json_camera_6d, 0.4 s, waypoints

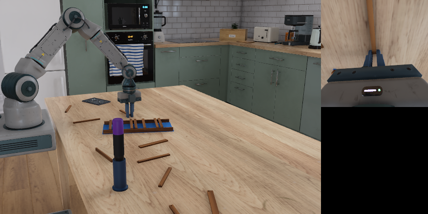R -157 40 1733, -1 96 29, 89 -12 44, 11. Base. Camera 513, 0 -96 -27
{"arm": {"position": [-0.157, 0.040, 1.733], "rotation": [-0.457, -0.259, 0.851, 0.889, -0.124, 0.440], "gripper": 0.011}, "base": [0.000, 0.000, 0.000]}

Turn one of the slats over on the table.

{"arm": {"position": [-0.157, 0.043, 1.732], "rotation": [-0.457, -0.242, 0.856, 0.890, -0.124, 0.440], "gripper": 0.010}, "base": [0.000, 0.000, 0.000]}
